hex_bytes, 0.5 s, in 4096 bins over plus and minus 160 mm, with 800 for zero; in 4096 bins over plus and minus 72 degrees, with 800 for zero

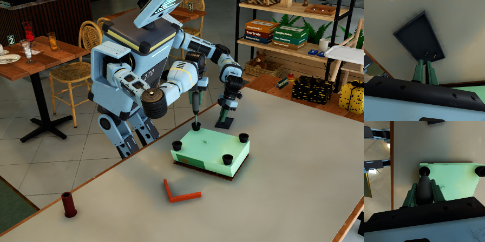R 35 822 1577, 0 100 1, 96 0 -27, 32. L 176 1019 1748, -30 94 -15, 45 0 -89, 8. Base. Camera 1060, -2 51 86, 100 4 0

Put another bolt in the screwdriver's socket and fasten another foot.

8077F3809800800800FFF800800800800800800EB0800800800
